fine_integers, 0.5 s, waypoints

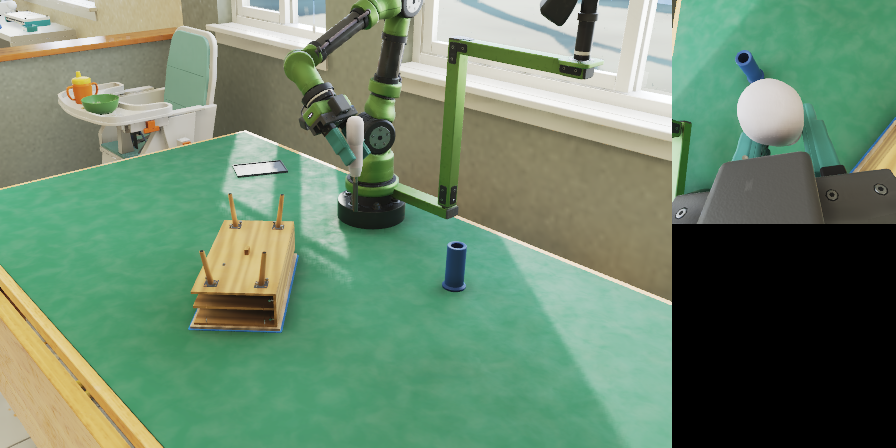R 224 182 261, -8 70 -71, 99 11 -1, 33. Camera 1105 1139 717, -59 -68 -42, -76 66 0
22390,18240,26054,-16476,-18353,-6765,3322

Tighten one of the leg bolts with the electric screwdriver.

30177,7336,25077,-19173,-16288,-7918,0
